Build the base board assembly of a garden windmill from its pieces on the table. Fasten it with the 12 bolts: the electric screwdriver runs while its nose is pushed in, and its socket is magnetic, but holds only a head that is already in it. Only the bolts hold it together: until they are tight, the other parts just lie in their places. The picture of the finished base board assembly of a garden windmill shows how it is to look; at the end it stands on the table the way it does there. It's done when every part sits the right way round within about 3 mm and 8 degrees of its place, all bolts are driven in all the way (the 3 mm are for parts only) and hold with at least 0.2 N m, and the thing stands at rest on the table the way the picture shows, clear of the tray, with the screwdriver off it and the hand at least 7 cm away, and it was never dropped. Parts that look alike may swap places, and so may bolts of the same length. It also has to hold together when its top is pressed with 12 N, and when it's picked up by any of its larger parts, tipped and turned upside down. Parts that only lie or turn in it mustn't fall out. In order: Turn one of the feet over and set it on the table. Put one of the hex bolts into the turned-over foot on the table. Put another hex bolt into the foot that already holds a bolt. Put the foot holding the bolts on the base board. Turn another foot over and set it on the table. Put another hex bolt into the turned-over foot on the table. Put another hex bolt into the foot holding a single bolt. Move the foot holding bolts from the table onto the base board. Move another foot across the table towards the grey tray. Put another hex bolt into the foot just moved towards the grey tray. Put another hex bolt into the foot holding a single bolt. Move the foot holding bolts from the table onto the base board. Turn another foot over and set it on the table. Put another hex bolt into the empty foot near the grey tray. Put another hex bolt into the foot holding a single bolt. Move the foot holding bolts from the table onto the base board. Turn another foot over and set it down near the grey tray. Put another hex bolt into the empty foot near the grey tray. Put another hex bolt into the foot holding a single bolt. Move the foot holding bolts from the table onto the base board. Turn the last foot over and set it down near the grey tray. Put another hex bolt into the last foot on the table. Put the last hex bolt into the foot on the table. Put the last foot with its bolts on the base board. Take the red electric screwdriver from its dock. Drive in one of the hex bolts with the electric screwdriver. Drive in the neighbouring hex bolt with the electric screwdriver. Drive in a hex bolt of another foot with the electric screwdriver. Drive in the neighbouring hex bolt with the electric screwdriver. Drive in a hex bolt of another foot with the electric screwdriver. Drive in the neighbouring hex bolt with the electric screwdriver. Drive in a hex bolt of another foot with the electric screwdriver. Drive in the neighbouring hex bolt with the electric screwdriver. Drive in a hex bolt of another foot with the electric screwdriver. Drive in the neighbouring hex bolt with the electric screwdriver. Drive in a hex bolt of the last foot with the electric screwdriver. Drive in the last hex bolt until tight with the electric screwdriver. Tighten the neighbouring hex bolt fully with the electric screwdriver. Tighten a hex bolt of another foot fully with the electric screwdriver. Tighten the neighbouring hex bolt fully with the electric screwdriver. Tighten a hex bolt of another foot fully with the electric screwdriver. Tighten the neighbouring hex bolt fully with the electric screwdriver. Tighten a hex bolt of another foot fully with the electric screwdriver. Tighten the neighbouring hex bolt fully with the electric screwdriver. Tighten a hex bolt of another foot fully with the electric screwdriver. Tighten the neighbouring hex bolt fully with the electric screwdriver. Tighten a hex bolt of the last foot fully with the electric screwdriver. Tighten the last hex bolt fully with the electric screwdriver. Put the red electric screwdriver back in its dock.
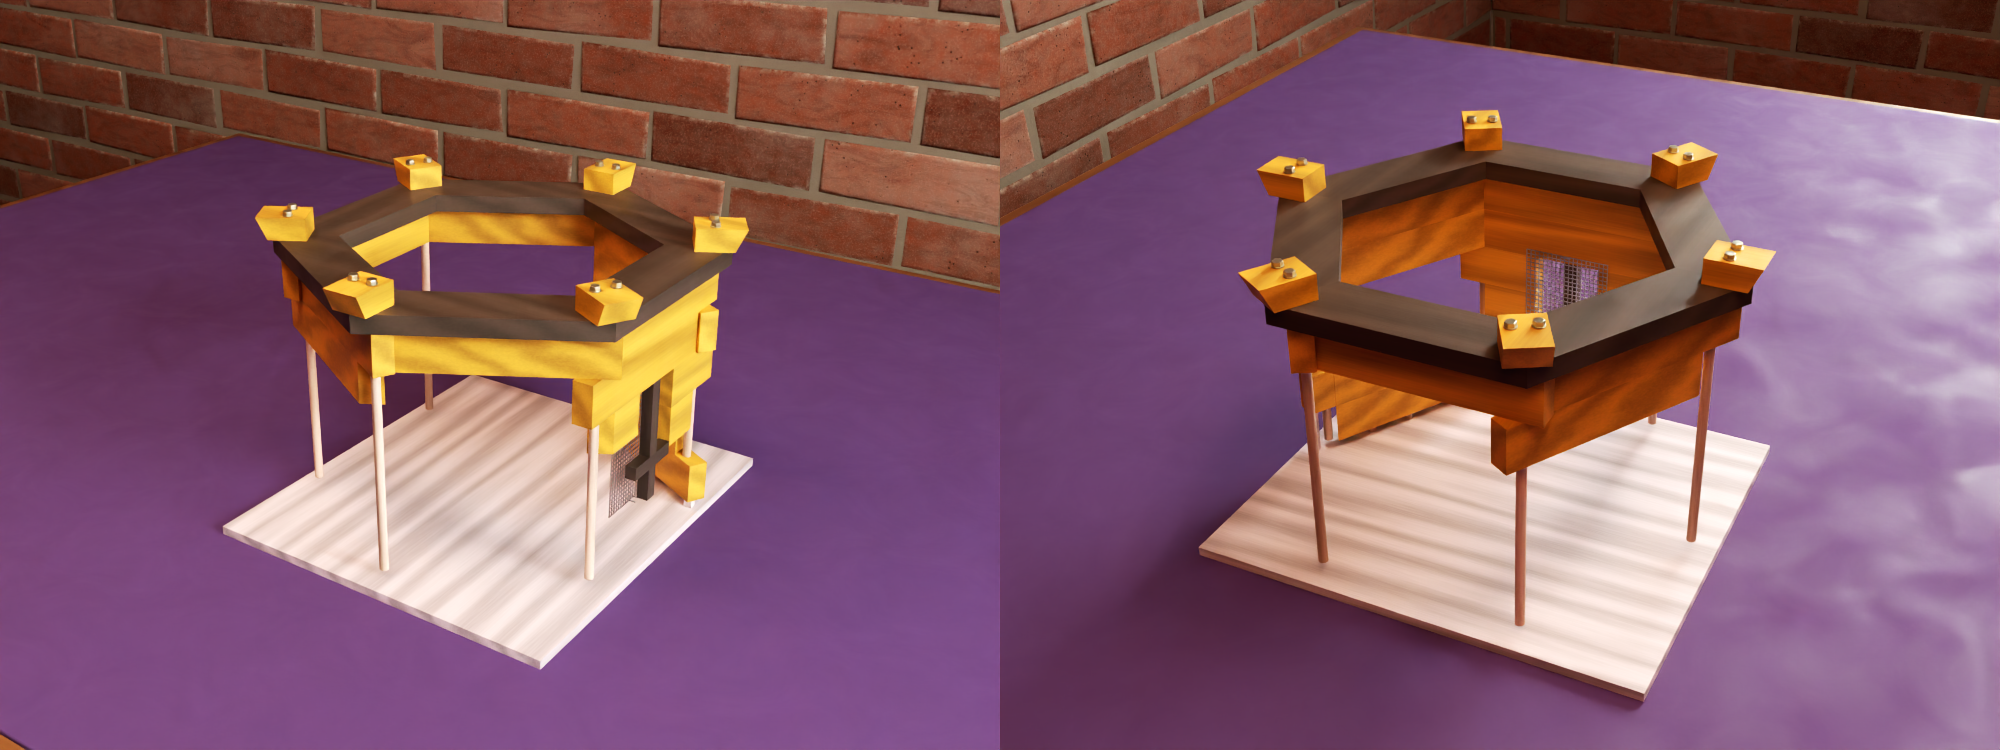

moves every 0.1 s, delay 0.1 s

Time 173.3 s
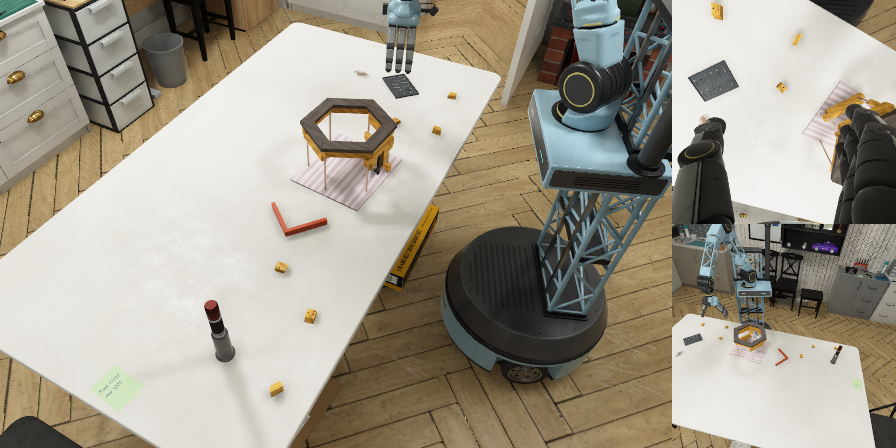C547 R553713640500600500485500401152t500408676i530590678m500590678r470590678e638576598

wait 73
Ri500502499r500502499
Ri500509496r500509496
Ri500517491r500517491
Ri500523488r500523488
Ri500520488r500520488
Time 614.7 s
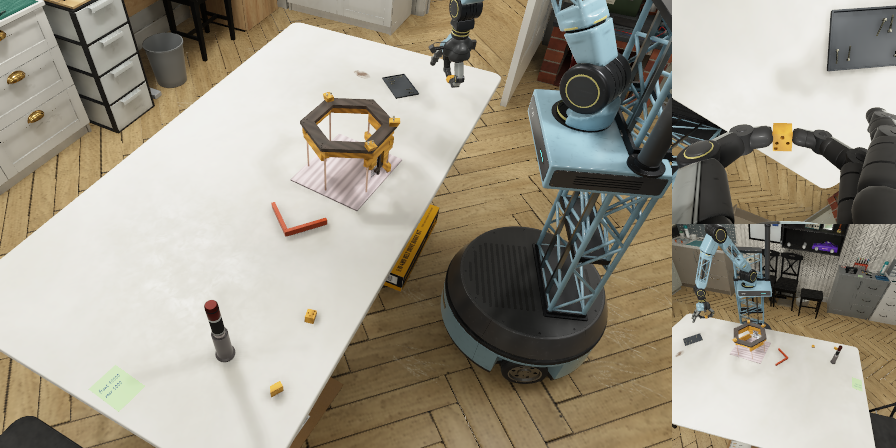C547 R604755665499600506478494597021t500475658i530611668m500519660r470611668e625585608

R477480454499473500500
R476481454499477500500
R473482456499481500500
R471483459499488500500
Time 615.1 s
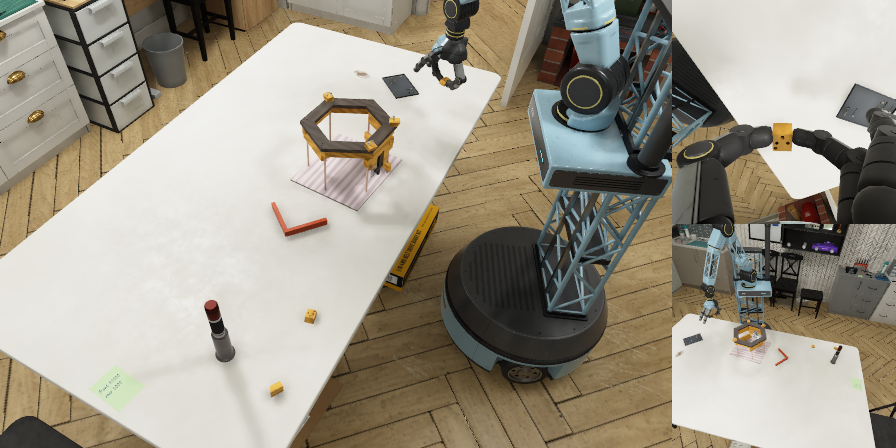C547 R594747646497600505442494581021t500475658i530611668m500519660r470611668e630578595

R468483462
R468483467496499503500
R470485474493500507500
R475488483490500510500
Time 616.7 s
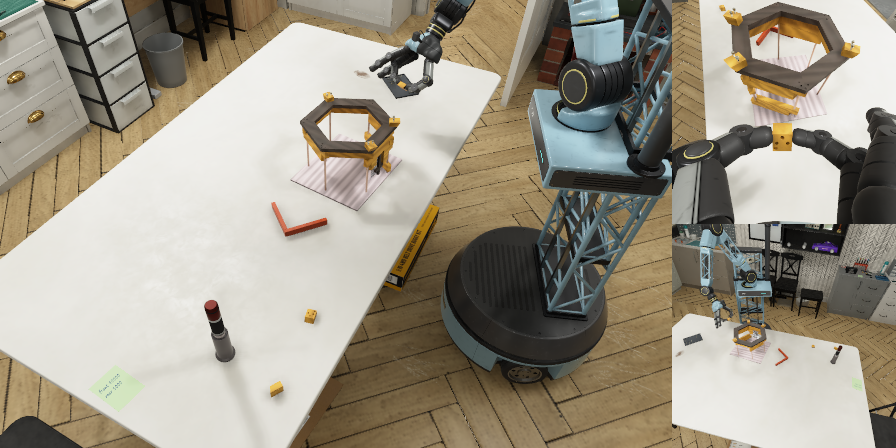C547 R553729614444567451433498574020t500475658i530611668m500519660r470611668e645585619

R469493488478501523500e477541543
R468493488479501521500e469543537
R466495488480501521500m500498500e462546531
R465497488482501519500e465548529
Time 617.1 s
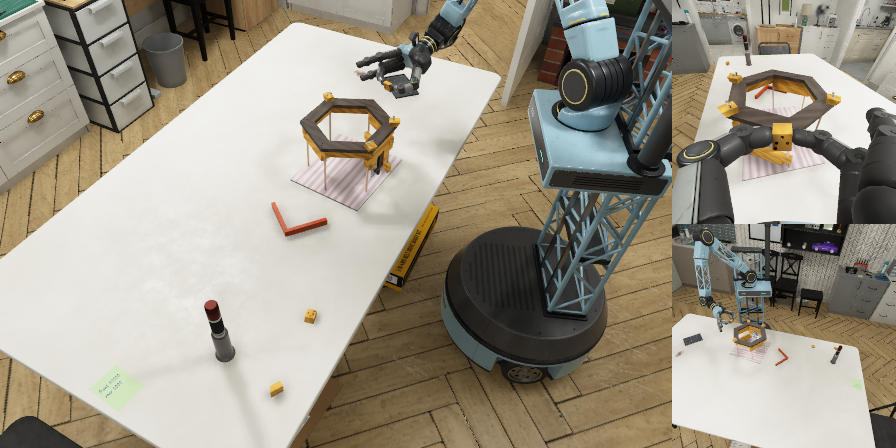C547 R540725609429530436433499574020t500475658i530611668m500519660r470611668e637600636

R466500488485501515500
R474503491490501510500t500502499m500496499
R484509494495502505500
R493509498
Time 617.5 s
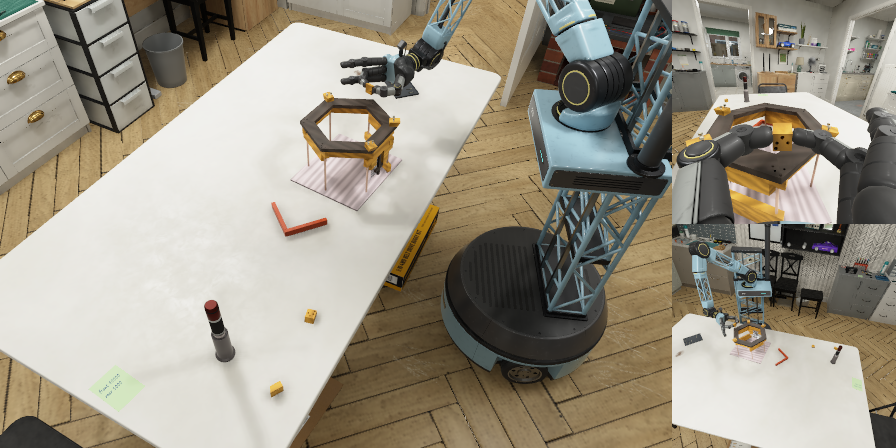C547 R526724604426501432432500574020t500475657i530611668m500519661r470611668e625617646

R498505499499501500500
hold
hold
hold
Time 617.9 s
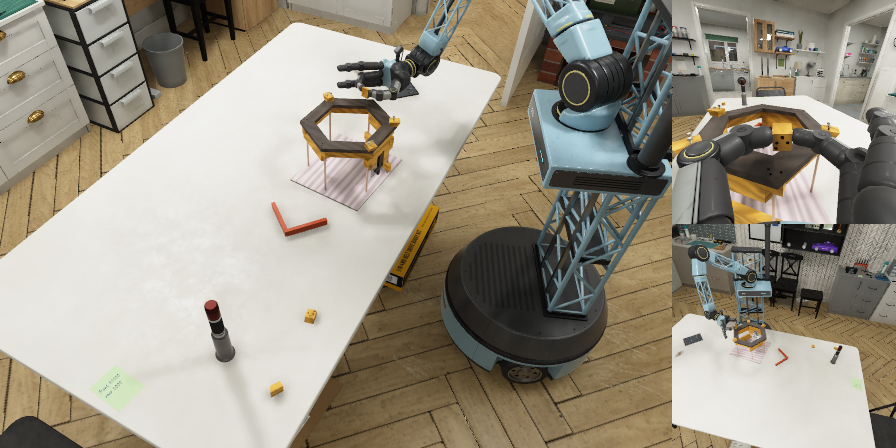C547 R524726603425499433433500575020t500475657i530611668m500519661r470611668e623621648

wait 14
Rm500496498
hold
hold
hold
hold
hold
hold
hold
hold
R500503501
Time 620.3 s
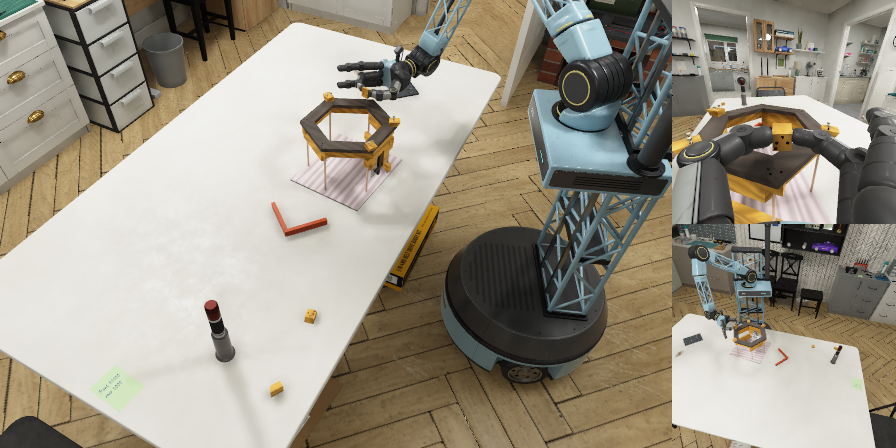C547 R524726603425499433433500575020t500475657i530611668m500518660r470611668e623621648

R501508501500500499500
R501510500499500498500
R501509500499500497500
R500507500
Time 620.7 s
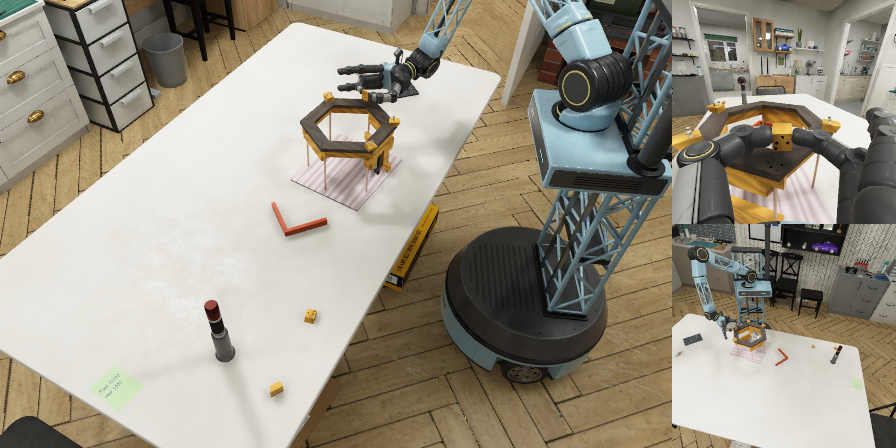C547 R524729603425500433433502575020t500475657i530611668m500518660r470611668e623623649

R500505500
R500504500500500499500
R500503501
Rt500502500
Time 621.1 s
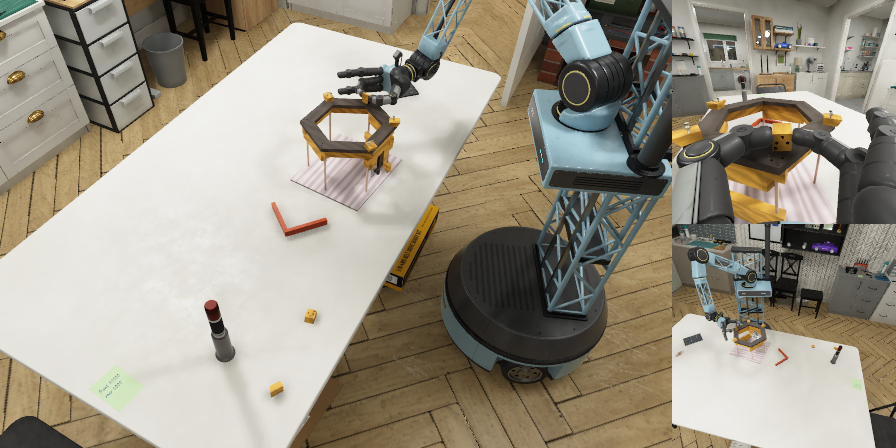C547 R524731603425501433433504575020t500475657i530611668m500518660r470611668e622624649

hold
hold
hold
hold
Rt500501499m500498499
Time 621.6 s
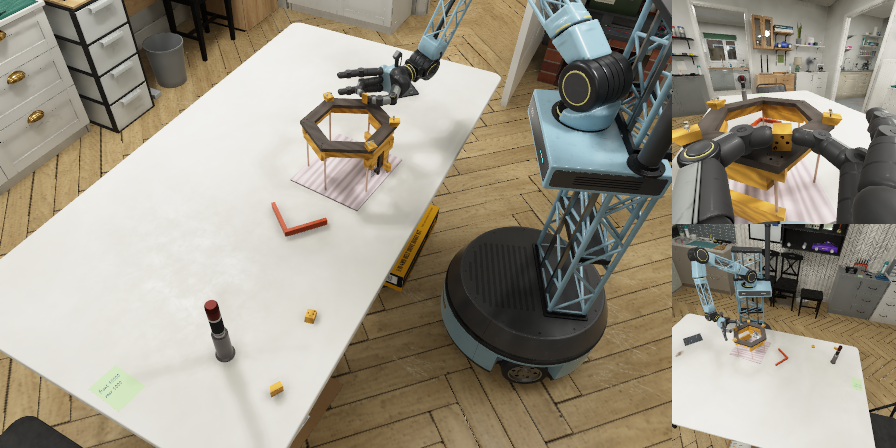C547 R524732604425501433433504575020t500475658i530611668m500518660r470611668e622624649

Rt500501500m500499500
Rt500499500m500501500
hold
Rt500498500m500501500
Rt500498500m500501500
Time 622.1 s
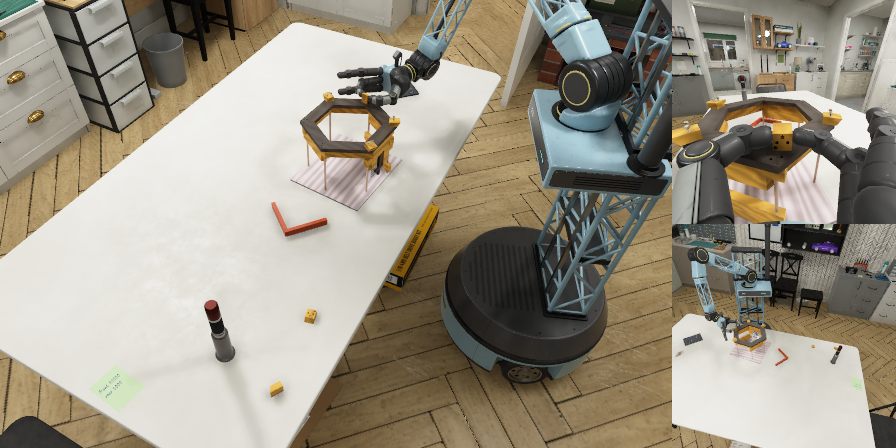C547 R524732604425501433433504575022t500475658i530611668m500520661r470611668e622624649

Rt500495500m500505499
Rt500494500i500506496m500508499r500506496
Rt500496500i500510493r500510493
Rt500499500i500511492m500504500r500510492
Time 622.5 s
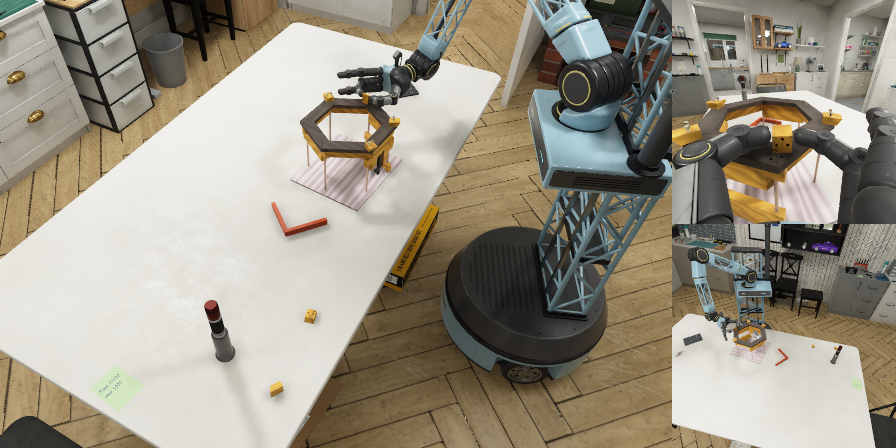C547 R524732604425501433433504575030t500471658i530612667m500524660r470612667e622624649

Rt500501500i500508494r500507494
Ri500505496r500505496
hold
Ri500501499r500502498
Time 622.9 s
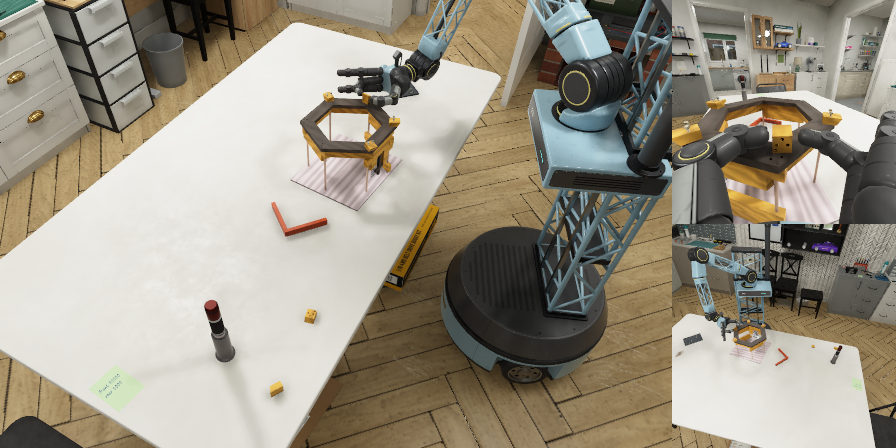C547 R524732604425501433433504575034t500470658i530623658m500528660r470622659e622624649

Ri500501499
hold
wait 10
R500500499501500500500t500499500m500501500
R500497500504500497500
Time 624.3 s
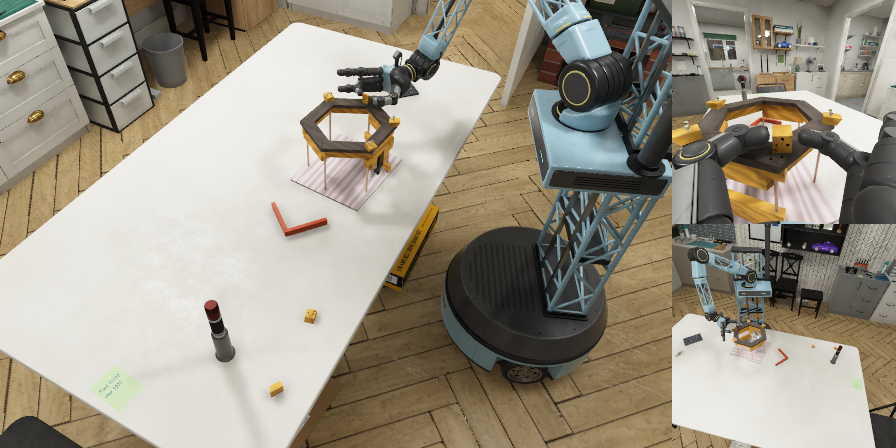C547 R524732604425501433433504575034t500470658i530625657m500528660r470624657e622624649

R500494500508499493500
R500492499514498486500e514458475
R500493499519498481500e525451471
R501493501523498478500e526448465
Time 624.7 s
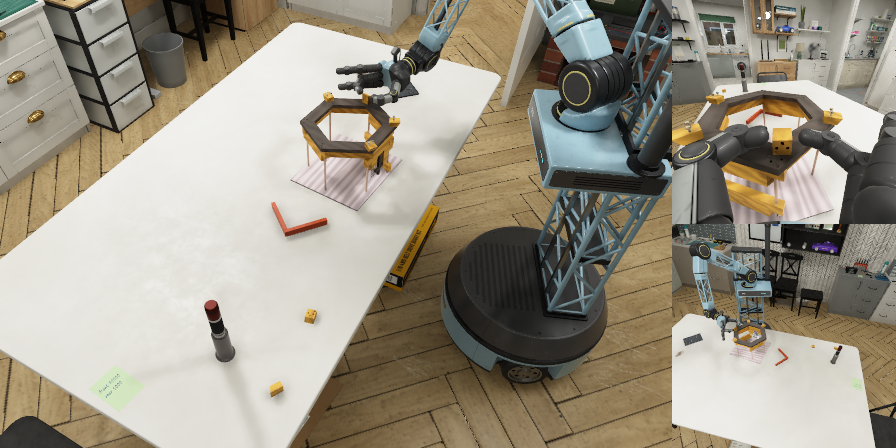C547 R524730603427516433433503574036t500469658i530625657m500528660r470624657e624614643

R500494500525498477500e517450456
R499494500524499478500e504453446
R499495500523499480500e497461445
R498495498521499482500e495470451
